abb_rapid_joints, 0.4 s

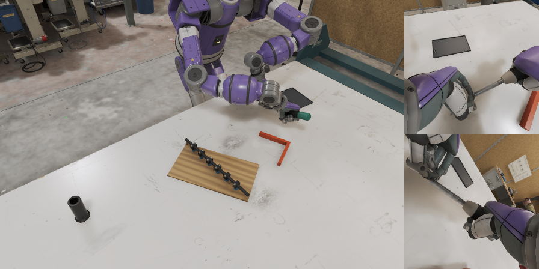R joints 86 25 -62 78 77 -56 -63, 598 -9 797, 36 3 -93, -9 100 0, 0, tips 35 64 103, 20 38 67, 5 37 67, -10 35 60. L joints 111 15 -109 115 53 -91 -152, 448 -17 796, 44 -44 -78, -6 -88 47, 0, tips 18 -41 106, 19 -54 108, 7 -45 63, -10 -43 57. Torso joints 372. Base. Camera 1149 -800 1596, -61 39 -69, 53 85 1
T_ROB_R: MoveAbsJ [86.0,25.1,-61.7,78.4,77.0,-56.3,-63.3], vmax, fine, tool0;
T_ROB_R: g_MoveTo 0.0;
T_ROB_R: Set_thumb [35.1,63.9,102.6];
T_ROB_R: Set_index [19.7,37.5,67.5];
T_ROB_R: Set_middle [5.1,36.5,67.2];
T_ROB_R: Set_ring [-9.7,34.6,60.3];
T_ROB_L: MoveAbsJ [111.3,15.4,-109.1,114.9,52.6,-90.8,-152.4], vmax, fine, tool0;
T_ROB_L: g_MoveTo 0.0;
T_ROB_L: Set_thumb [17.9,-40.9,106.2];
T_ROB_L: Set_index [19.5,-53.7,107.8];
T_ROB_L: Set_middle [6.5,-44.8,63.4];
T_ROB_L: Set_ring [-10.0,-42.9,56.7];
Set_torso [372.3];
Set_base [0.0,0.0,0.0];

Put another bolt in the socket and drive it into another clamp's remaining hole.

T_ROB_R: MoveAbsJ [85.9,25.2,-61.7,78.8,76.9,-56.2,-63.2], vmax, fine, tool0;
T_ROB_R: Set_thumb [34.2,64.5,102.0];
T_ROB_R: Set_index [21.7,46.6,56.5];
T_ROB_R: Set_middle [6.2,44.5,60.1];
T_ROB_R: Set_ring [-10.4,44.5,53.3];
T_ROB_L: MoveAbsJ [112.0,15.7,-108.5,114.1,53.3,-90.4,-153.6], vmax, fine, tool0;
T_ROB_L: Set_thumb [18.8,-46.8,103.2];
T_ROB_L: Set_index [20.3,-47.6,104.8];
T_ROB_L: Set_middle [6.5,-44.8,62.9];
T_ROB_L: Set_ring [-10.0,-43.0,56.4];
Set_base [0.1,0.2,0.0];
